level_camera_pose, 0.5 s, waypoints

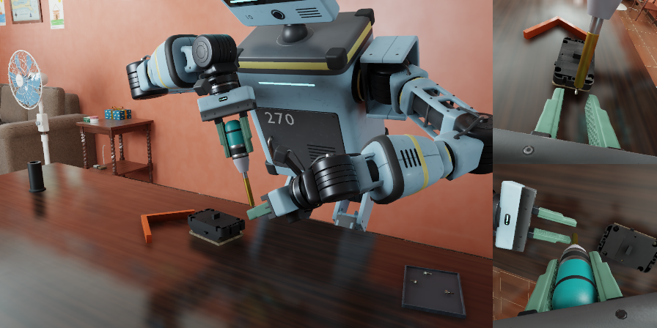R -17 201 914, 23 95 -20, -95 27 18, 35. L 25 324 875, -62 51 60, 69 0 72, 27. Base. Camera 414, 0 25 97, 100 1 0
R496550478523595480405527518035 L506581469438551560569500572027 B500500500

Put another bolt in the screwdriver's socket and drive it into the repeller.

R485555478500600502401500515000 L504583471438551560569500572092
